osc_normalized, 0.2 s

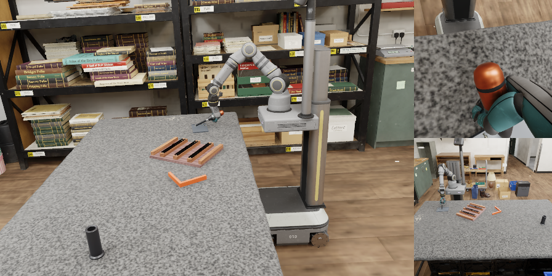R 457 -90 40, 29 -59 -75, -40 64 -66, 0, tips 13 31 102, 17 37 103, 5 37 101. Base. Camera 449 2038 743, 3 -93 -36, -100 -1 -6

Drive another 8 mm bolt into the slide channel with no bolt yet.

[0.018, 0.058, 0.035, 0.000, 0.000, 0.000, 1.00, 0.000, 0.000, 0.000, 0.000, 0.000, 0.000, 0.000, 0.000, 0.000, 0.000, 0.000, 0.000]
